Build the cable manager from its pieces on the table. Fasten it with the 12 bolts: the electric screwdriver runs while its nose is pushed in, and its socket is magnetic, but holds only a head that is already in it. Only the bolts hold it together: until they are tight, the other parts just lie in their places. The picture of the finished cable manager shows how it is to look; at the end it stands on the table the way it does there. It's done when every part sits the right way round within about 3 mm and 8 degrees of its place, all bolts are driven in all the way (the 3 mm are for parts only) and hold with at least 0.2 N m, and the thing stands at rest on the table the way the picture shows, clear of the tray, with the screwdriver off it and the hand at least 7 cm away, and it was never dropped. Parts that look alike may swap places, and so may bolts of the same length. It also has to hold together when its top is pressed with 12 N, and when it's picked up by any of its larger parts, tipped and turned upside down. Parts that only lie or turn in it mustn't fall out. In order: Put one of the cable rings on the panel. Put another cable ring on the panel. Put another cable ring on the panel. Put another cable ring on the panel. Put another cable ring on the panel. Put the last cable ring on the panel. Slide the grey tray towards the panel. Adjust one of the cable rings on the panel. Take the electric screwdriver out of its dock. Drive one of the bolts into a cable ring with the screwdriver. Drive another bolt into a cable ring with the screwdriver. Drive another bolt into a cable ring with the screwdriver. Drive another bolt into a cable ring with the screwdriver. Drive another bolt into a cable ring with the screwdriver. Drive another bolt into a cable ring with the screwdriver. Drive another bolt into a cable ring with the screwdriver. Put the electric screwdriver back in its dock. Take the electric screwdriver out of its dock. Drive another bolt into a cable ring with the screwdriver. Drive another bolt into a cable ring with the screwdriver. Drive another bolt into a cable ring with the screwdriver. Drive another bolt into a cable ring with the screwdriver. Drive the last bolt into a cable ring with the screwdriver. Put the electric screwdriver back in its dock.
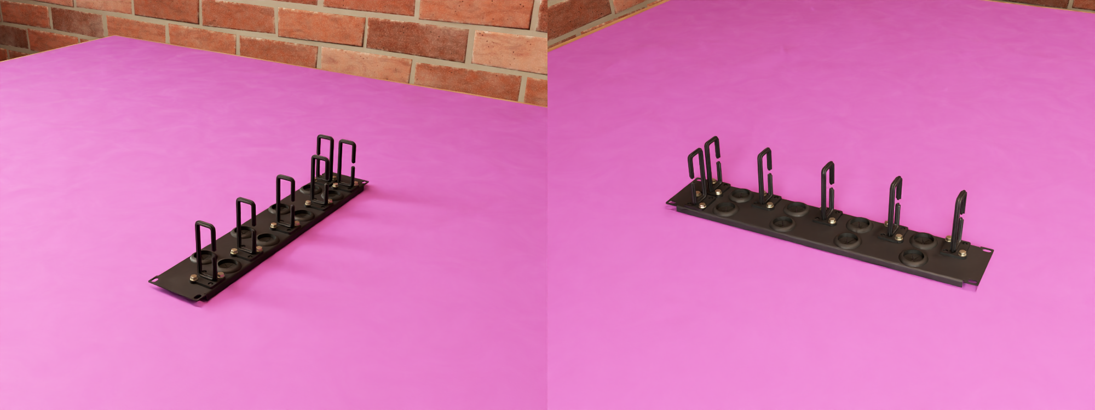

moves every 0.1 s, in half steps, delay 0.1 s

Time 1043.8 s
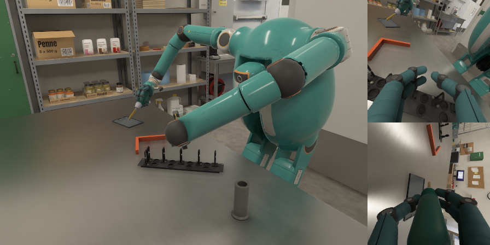C521 R441603591468542415486409461026t500477645i512520646m488521646e503518630 L500600466509547588597477503008t500513646i512488647m488488647e559535406

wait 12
R500496497503498500500
R500490490507498502500
R495482475509496505500
R490474456518492509500
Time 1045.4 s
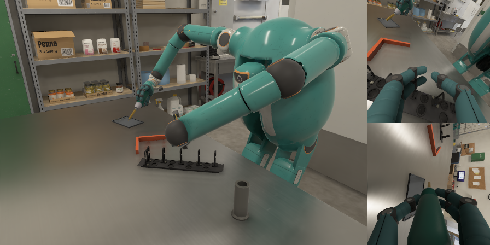C521 R441602590469544416487410459026t500477645i512520646m488521646e503517630 L500600466509547588597477503008t500513646i512488647m488488647e559535406

R488464438525488511500
R486452426529484513500
R487450425530482511500
R488452429529484513500
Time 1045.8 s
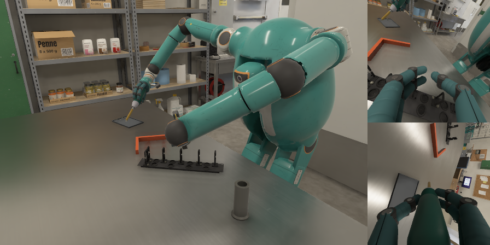C521 R438594576473557422499419441026t500477645i512520646m488521646e506506629 L500600466509547588597477503008t500513646i512488647m488488647e559535406

R489458439526484512500
R490462444523484509500
R491464445522484508500
R494466445520484509500
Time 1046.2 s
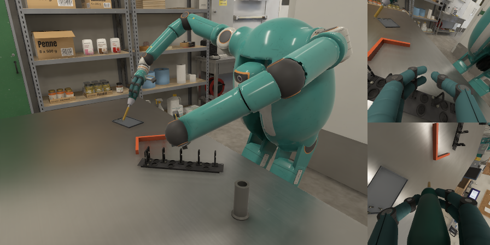C521 R436586563477569431513432428026t500477645i512520646m488521646e506503628 L500600466509547588597477503008t500513646i512488647m488488647e559535406

R495466444520484509500
R496464441520482509500
R495462437523478509500
R494460433525476508500
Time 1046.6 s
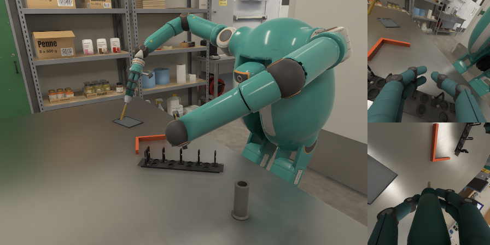C521 R435579550480577439528445421026t500477645i512520646m488521646e502505626 L500600466509547588597477503008t500513646i512488647m488488647e559535406

R494456427526474510500e454522463
R495456421527470511500 Le498500501
R498458416529468510500
R503450415529466510500
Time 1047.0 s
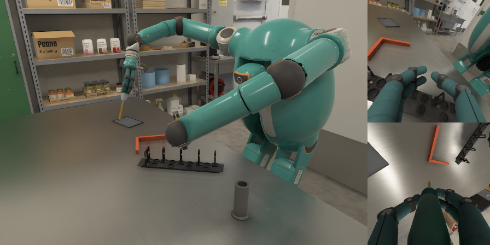C521 R434572536486586451545461420026t500477645i512520646m488521646e494510619 L500601466509547588597477503008t500513646i512488647m488488647e559536406

R513468415529462507500
R513464409526460507500
R516468406525458505500
R522478404525456505500
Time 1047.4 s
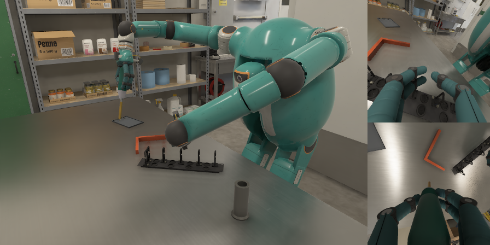C521 R436563518492594467568481429026t500477645i512520646m488521646e481513601 L500600466509547588597477503008t500513646i512488647m488488647e559535406

R527484407524458504500
R531488409521458501500
R534496410520456499500
R535506414518458500500
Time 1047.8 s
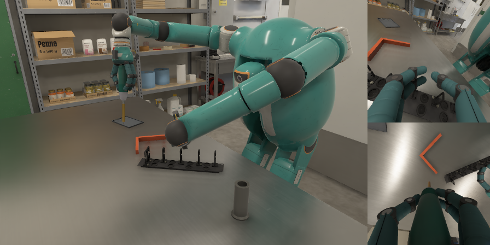C521 R442560498498598482588493453026t500477645i512520646m488521646e473513576 L500600466509547588597477503008t500513646i512488647m488488647e559535406

R538514417516460500500
R539524419514460499500
R540534423513462497500
R539538431509468498500
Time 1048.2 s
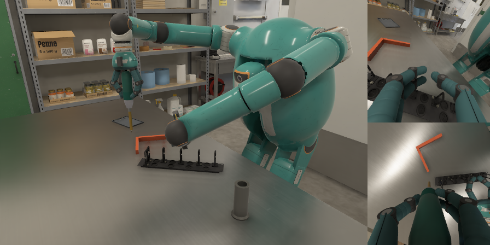C521 R451564478503600497599497485026t500478645i512520646m488521646e474515548 L500600466509547588597477503008t500513646i512488647m488488647e559535406

R535542445506474498500
R526550463504482499500
R516556479502490499500
R508552491
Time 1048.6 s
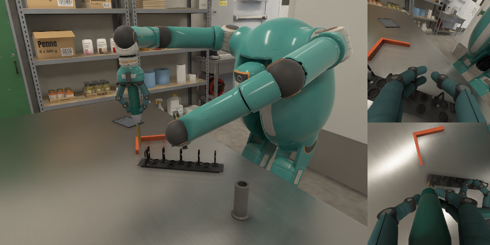C521 R457573468505600502600495501026t500478645i512520646m488521646e476519539 L500600466509547588597477503008t500513646i512488647m488488647e559535406

R506544498500500500500
R509534498
R509522498
R506512498
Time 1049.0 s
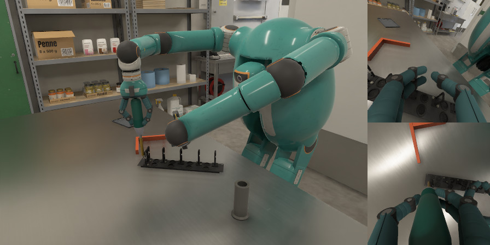C521 R459583467505600502600495503026t500478645i512520646m488521646e476524538 L500600466509547588597477503008t500513646i512488647m488488647e559535406

hold
hold
R500498500
hold
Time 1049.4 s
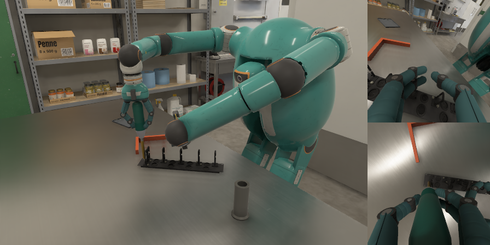C521 R460585466505600502600495503026t500478645i512520646m488521646e476525538 L500600466508547588597477503008t500513646i512488647m488488647e559535406

hold
hold
hold
hold
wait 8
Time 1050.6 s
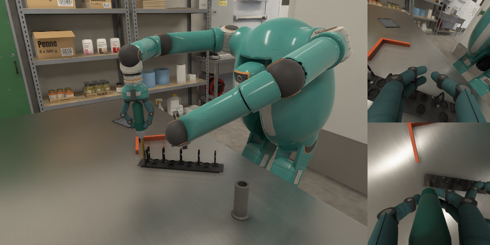C521 R460585466505600502600495503026t500478645i512520646m488521646e476525538 L500600466509547588597477503008t500513646i512488647m488488647e559535406

hold
hold
hold
hold
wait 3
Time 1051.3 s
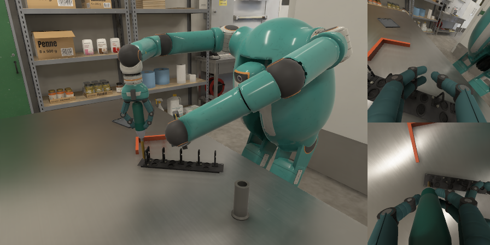C521 R460585466505600502600495503026t500478645i512520646m488521646e476525538 L500600466508547588597477503008t500513646i512488647m488488647e559535406

hold
hold
hold
hold
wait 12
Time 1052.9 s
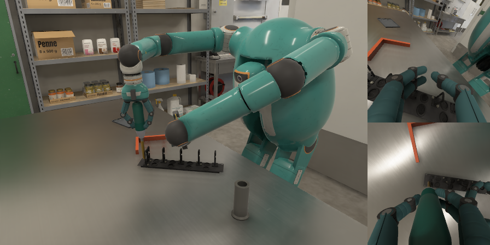C521 R460585466505600502600495503026t500478645i512520646m488521646e476525538 L500600466508547588597477503008t500513646i512488647m488488647e559535406

hold
hold
hold
hold
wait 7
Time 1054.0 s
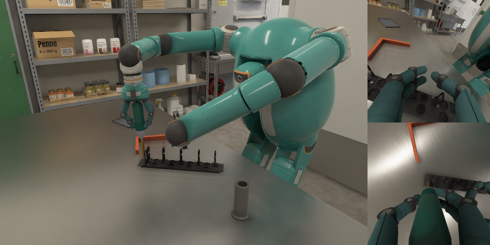C521 R460585466505600502600495503026t500478645i512520646m488521646e476525538 L500600466508547588597477503008t500513646i512488647m488488647e559535406

hold
hold
hold
hold
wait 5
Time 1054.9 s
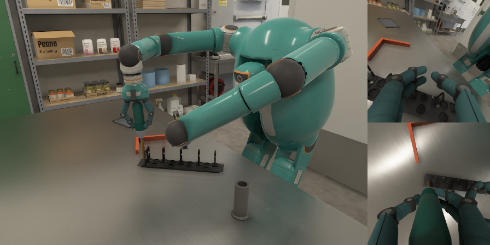C521 R460585466505600502600495503026t500478645i512520646m488521646e476525538 L500600466508547588597477503008t500513646i512488647m488488647e559535406

hold
hold
hold
hold
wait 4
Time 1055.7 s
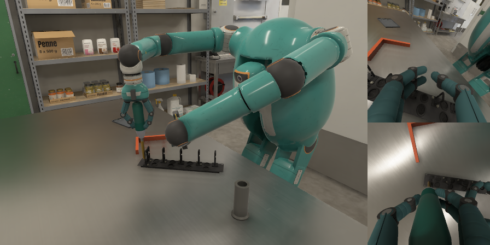C521 R460585466505600502600495503026t500478645i512520646m488521646e476525538 L500600466508547588597477503008t500513646i512488647m488488647e559535406

hold
hold
hold
hold
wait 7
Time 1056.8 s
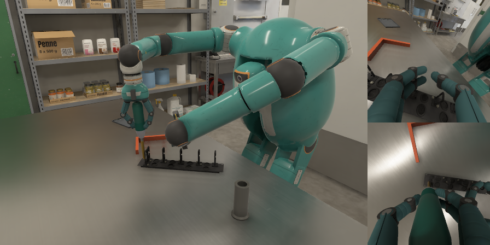C521 R460585466505600502600495503026t500478645i512520646m488521646e476525538 L500600466508547588597477503008t500513646i512488647m488488647e559535406

hold
hold
hold
hold
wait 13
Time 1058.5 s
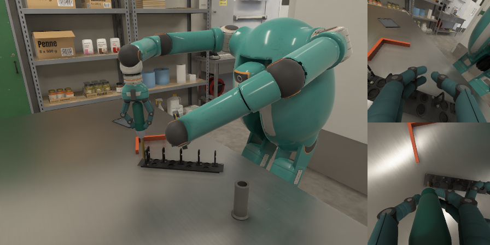C521 R460585466505600502600495503026t500478645i512520646m488521646e476525538 L500600466508547588597477503008t500513646i512488647m488488647e559535406

hold
hold
hold
hold
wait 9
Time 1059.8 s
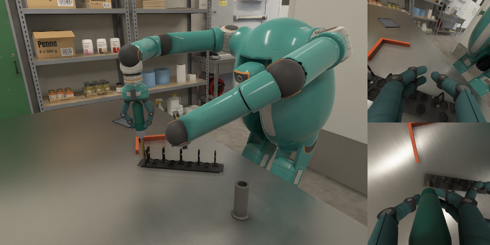C521 R460585466505600502600495503026t500478645i512520646m488521646e476525538 L500600466508547588597477503008t500513646i512488647m488488647e559535406

hold
hold
hold
hold
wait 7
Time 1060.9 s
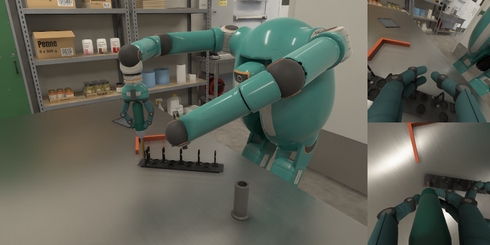C521 R460585466505600502600495503026t500478645i512520646m488521646e476525538 L500600466508547588597477503008t500513646i512488647m488488647e559535406

hold
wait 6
R502500499
R503500497
R503500497
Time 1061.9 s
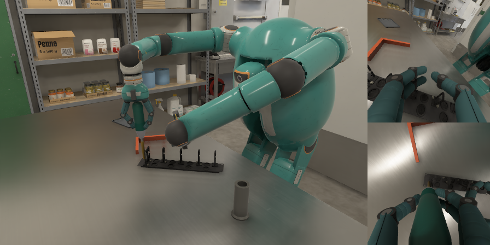C521 R460586466505600502600495503026t500478645i512520646m488521646e476525537 L500600466508547588597477503008t500513646i512488647m488488647e559535406

R502500499
R500502500
R500502500
R500502500
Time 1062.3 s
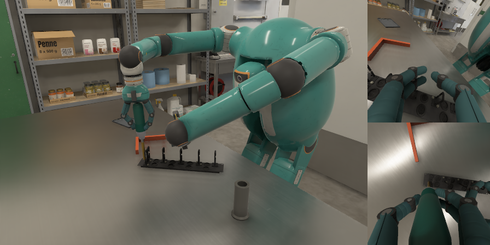C521 R460586466505600502600495503026t500478645i512520646m488521646e476525537 L500600466508547588597477503008t500513646i512488647m488488647e559535406

R500502500
R500502500
hold
R501500502
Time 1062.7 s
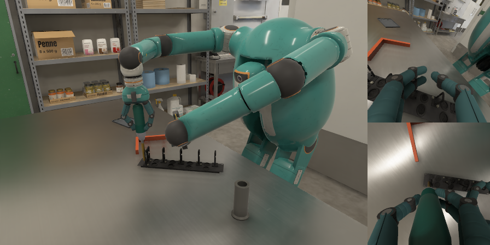C521 R460587466505600502600495503026t500478645i512520646m488521646e476526537 L500600466508547588597477503008t500513646i512488647m488488647e559535406

hold
R500500500
hold
hold
hold
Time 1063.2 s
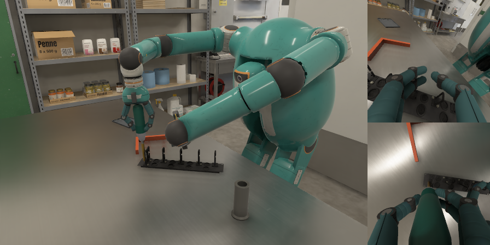C521 R460588466505600502600495503026t500478645i512520646m488521646e476526537 L500600466508547588597477503008t500513646i512488647m488488647e559535406

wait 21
R501498502 L500500500e496494501
R503500500
R503502500 Le494492502
R503502500 L499500498
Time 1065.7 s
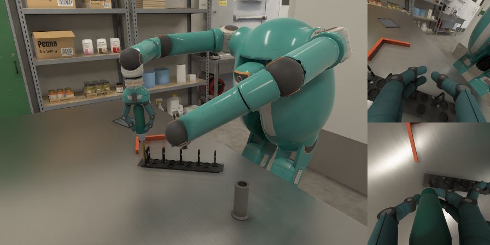C521 R460588466505600502600495503026t500478645i512520646m488521646e476527537 L500600466508547588597477503008t500513646i512488647m488488647e558534407

R503502500501500502500 L499500498
R502504499 L499500498
R502506499500500500500 L499500498500498500500
R500508500
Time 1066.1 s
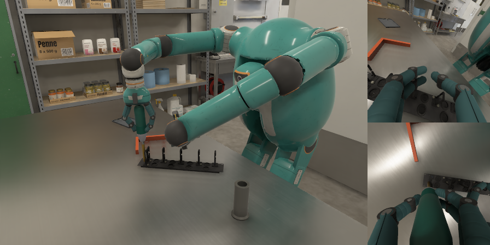C521 R461588466504600502600496503026t500478645i512520646m488521646e476527537 L500600466508547588597477503008t500513646i512488647m488488647e558534407

R500508500t500527488 L497502497
R500510500 L499506498
R500510500 L499510498
L499514498
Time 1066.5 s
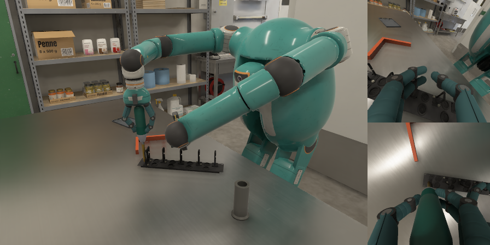C521 R461589466504600502600496503026t500478645i512520646m488521646e476527537 L499601466508547588597477504008t500513646i512488647m488488647e558534407

R500508500 L499514498
L499514498
L499510498
L498508501
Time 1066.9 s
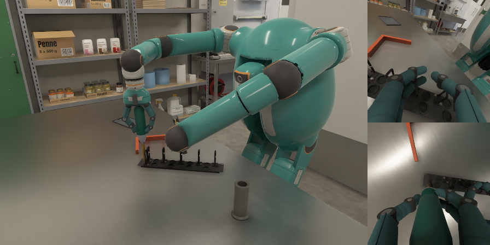C521 R461589466504600502600496503026t500478645i512520646m488521646e476527537 L499604465508547588597477504008t500513646i512488647m488488647e557536408

L498508501
L500508500
R500508500 Lm500497501
R500510500 Lm500496501
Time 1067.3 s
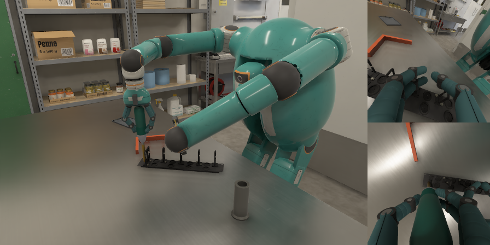C521 R461589466504600502600496503026t500478645i512520646m488521646e476527537 L499604465507547588597478504006t500513646i512488647m488491646e557537408

hold
Lm500495502
Lm500494502
R500508500
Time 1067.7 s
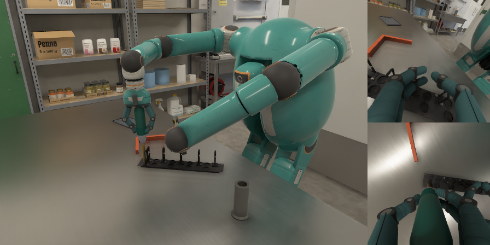C521 R461590466504600502600496503026t500478645i512520646m488521646e476527537 L499604465507547588597478504007t500513646i512488647m488491645e557537408

Lm500493503
R501508502
R501510502 Lm500493503
Lm500492503
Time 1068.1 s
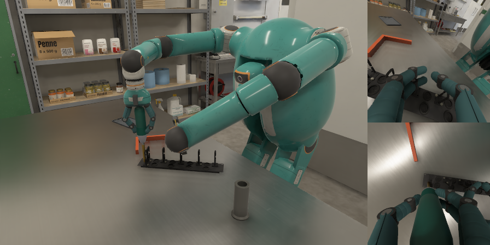C521 R461590466504600502600496503026t500478645i512520646m488521646e476527537 L499604465507547588597478504007t500513646i512488647m488490646e557537408

hold
Lm500492503
Lm500491503
R500510500
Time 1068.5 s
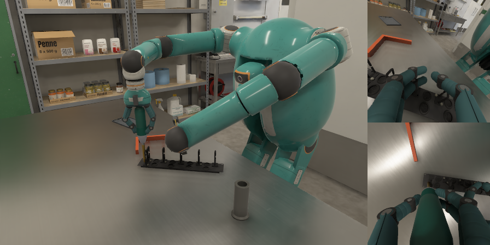C521 R461590466504600502600496503026t500478645i512520646m488521646e476528537 L499604465507547588597478504007t500513646i512488647m488490646e557537408

hold
Lm500491503
R500510500 Lm500490503
hold
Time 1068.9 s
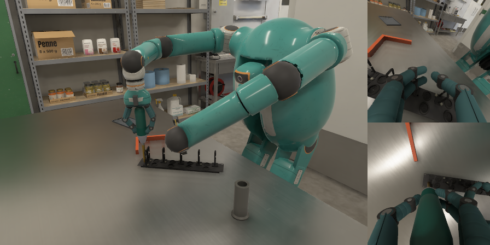C521 R461590466504600502600496503026t500478645i512520646m488521646e476528537 L499604465507547588597478504007t500513646i512488647m488490646e557537408

hold
Ri500479491 Lm500489503
R498510501
hold
